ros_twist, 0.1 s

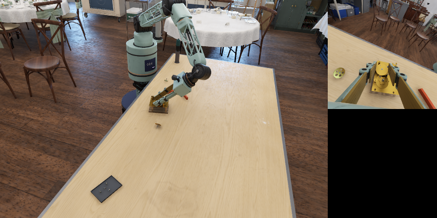R 780 -412 90, -58 -44 -68, -71 69 16, 47. Base. Camera 1686 -1122 867, -62 52 -59, 63 78 2

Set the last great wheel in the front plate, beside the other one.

twist: {linear: {x: 0.000, y: 0.000, z: 0.000}, angular: {x: 0.00, y: 0.00, z: 0.00}}
gripper: {position: 0.062}
cmd_vel: {linear: {x: 0.000, y: 0.000}, angular: {z: 0.00}}
